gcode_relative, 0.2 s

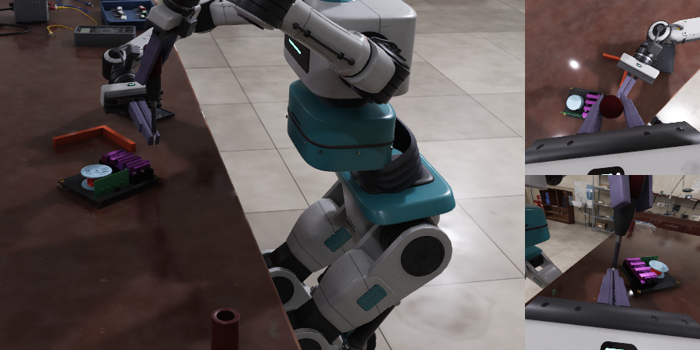R 444 -20 57, -23 91 -33, 97 25 0, 2. L 452 -17 198, 35 -24 -91, -59 -81 0, 37. Base. Camera 589 1675 758, -20 -88 -42, -98 21 4

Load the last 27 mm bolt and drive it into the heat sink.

T1 G91 G1 X0.0 Y0.0 Z0.0 A0.0 B0.0 C0.0 S0.0
T2 G91 G1 X1.3 Y2.5 Z-0.3 A-0.2 B0.0 C5.4 S25.5
